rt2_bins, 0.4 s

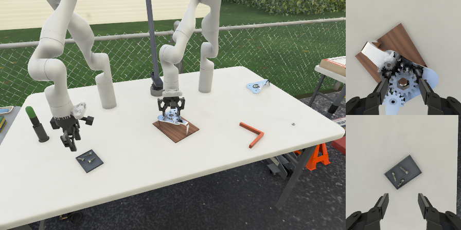R 506 -468 121, 0 0 -100, 98 -17 0, 61. L 386 -19 88, 1 0 -100, -20 -98 0, 64. Camera 1204 -267 679, -78 24 -58, 30 95 0

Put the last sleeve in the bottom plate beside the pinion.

0 128 128 128 128 128 128 74 127 128 139 128 128 128 65
